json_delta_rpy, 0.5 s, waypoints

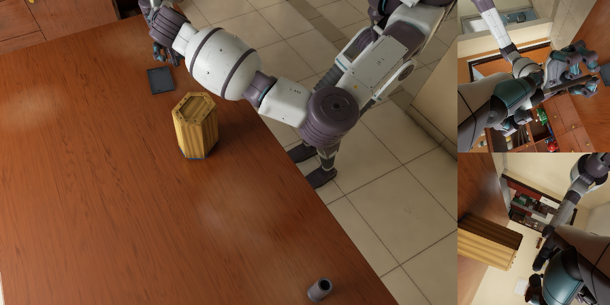R 740 -158 245, 64 76 -14, -75 65 11, 0, tips 24 44 133, 27 73 135, 9 55 88. L 777 -214 377, 54 -75 -38, 82 57 6, 0, tips 85 -117 97, 32 -42 86, 7 -41 72. Base. Camera 962 710 1008, -26 -49 -83, -89 46 1

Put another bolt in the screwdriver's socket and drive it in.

{"right": {"position": {"x": -6.7, "y": -7.6, "z": 1.8}, "thumb": {"thumb_x": -0.2, "thumb_y": 0.5, "thumb_z": 0.0}, "index": {"index_x": 0.1, "index_y": 0.6, "index_z": 0.7}, "middle": {"middle_x": 0.0, "middle_y": 0.0, "middle_z": 2.7}}, "left": {"position": {"x": -1.0, "y": 2.0, "z": 8.5}, "rotation": {"roll": -0.4, "pitch": 0.4, "yaw": 0.1}, "thumb": {"thumb_x": -1.4, "thumb_y": -0.9, "thumb_z": 0.3}, "index": {"index_x": 0.4, "index_y": -0.9, "index_z": -6.2}, "middle": {"middle_x": 0.0, "middle_y": -4.2, "middle_z": -1.9}}, "base": {"forward": -0.9, "left": 0.1, "turn_left": 0.0}}
